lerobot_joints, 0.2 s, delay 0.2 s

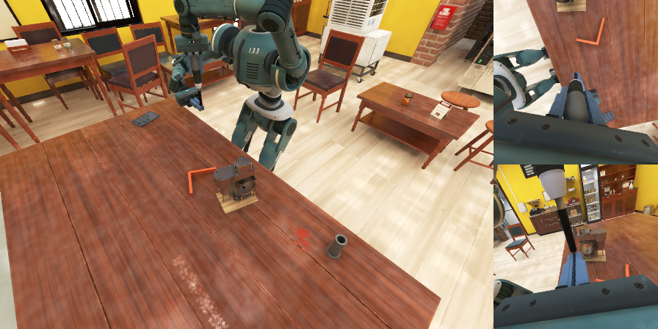R joints 45 51 -60 119 -53 35 -65, 373 -7 265, 0 99 -16, 100 0 0, 3. L joints 139 13 -108 93 -43 86 129, 374 6 430, 0 0 -100, 87 -50 0, 30. Torso joints 401. Base. Camera 802 780 766, -48 -53 -70, -75 66 1
{"right_j1.pos": 44.9, "right_j2.pos": 51.2, "right_j3.pos": -60.0, "right_j4.pos": 119.1, "right_j5.pos": -53.0, "right_j6.pos": 34.6, "right_j7.pos": -64.6, "right_grip.pos": 3, "left_j1.pos": 139.2, "left_j2.pos": 13.4, "left_j3.pos": -108.0, "left_j4.pos": 92.5, "left_j5.pos": -42.9, "left_j6.pos": 86.2, "left_j7.pos": 129.4, "left_grip.pos": 28, "t1.pos": 400.6, "forward.pos": 0.0, "left.pos": 0.0, "turn_left.pos": 0.0}

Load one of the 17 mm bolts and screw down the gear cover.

{"right_j1.pos": 44.8, "right_j2.pos": 51.0, "right_j3.pos": -60.0, "right_j4.pos": 119.3, "right_j5.pos": -53.1, "right_j6.pos": 34.2, "right_j7.pos": -64.6, "right_grip.pos": 0, "left_j1.pos": 135.1, "left_j2.pos": 14.3, "left_j3.pos": -103.1, "left_j4.pos": 92.5, "left_j5.pos": -47.2, "left_j6.pos": 89.0, "left_j7.pos": 108.7, "left_grip.pos": 0, "t1.pos": 400.7, "forward.pos": 0.0, "left.pos": -0.2, "turn_left.pos": 0.0}
